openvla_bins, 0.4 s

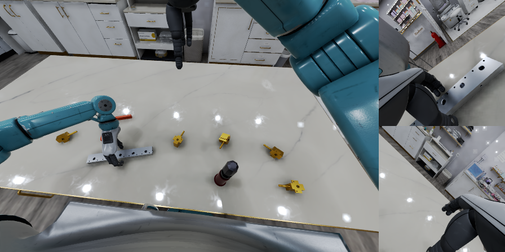R -18 -190 320, 0 57 82, 10 -82 57, 96, tips 15 -12 123, 21 106 124, 4 106 125. L -301 123 545, 0 57 82, -16 -81 56, 56, tips 15 -11 125, 21 -82 126, 4 -82 125. Base. Camera 538, 0 -57 -82

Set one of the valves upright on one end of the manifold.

128 146 149 120 100 116 187 128 141 128 128 114 129 128 115 128 128 116 114 128 126 125 151 128 128 128 128 127 128 128 127 128 128 128 128
